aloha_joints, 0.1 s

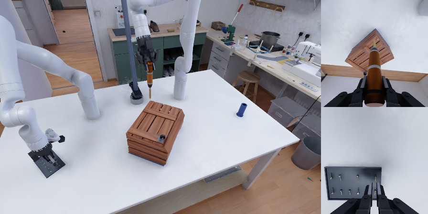R joints -52 39 -30 114 31 36 123, 405 -530 54, 0 2 -100, 85 52 1, 8. L joints 67 1 -18 95 29 85 85, 239 32 401, 47 6 -88, -13 99 -1, 31. Camera 1016 -216 807, -71 29 -64, 36 93 3
[1.161, 0.022, -0.311, 1.660, 0.507, 1.487, 1.485, 0.36, -0.911, 0.682, -0.531, 1.981, 0.545, 0.629, 2.146, 0.09]

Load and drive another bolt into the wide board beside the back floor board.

[1.162, 0.012, -0.315, 1.689, 0.499, 1.481, 1.470, 0.01, -0.894, 0.683, -0.518, 1.990, 0.558, 0.616, 2.130, 0.11]
